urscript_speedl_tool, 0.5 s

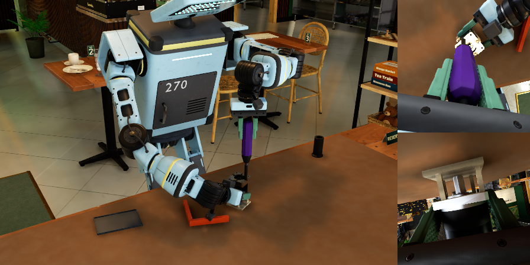R 135 824 1341, 51 43 74, -82 0 57, 60. L 155 596 1328, 1 100 -2, -100 1 -2, 32. Camera 870, 0 40 91, 100 1 0

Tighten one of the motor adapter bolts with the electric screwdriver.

speedl(in_tool([0.000, 0.000, 0.000, 0.00, 0.00, 0.00]), a=5) # right
rq_move(130) # right
speedl(in_tool([-0.001, -0.001, 0.002, 0.00, 0.00, 0.00]), a=5) # left
rq_move(194) # left
